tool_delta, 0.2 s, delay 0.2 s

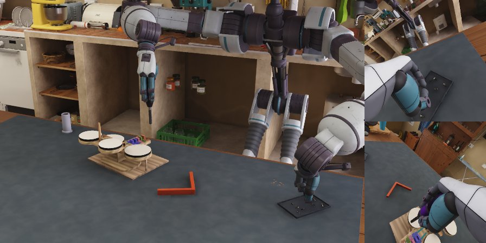R -122 506 1554, 1 100 3, -11 3 -99, 25, tips 22 36 153, 33 80 154, 8 81 154. L 415 758 1229, 4 100 3, -3 3 -100, 0, tips 24 -45 133, 27 -72 135, 9 -54 93. Base. Camera 1547, 0 37 93, 100 0 0

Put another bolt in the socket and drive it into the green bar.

R502503499500500499485t502526491i498487496m500486495 L500500500m500499499 B500500500
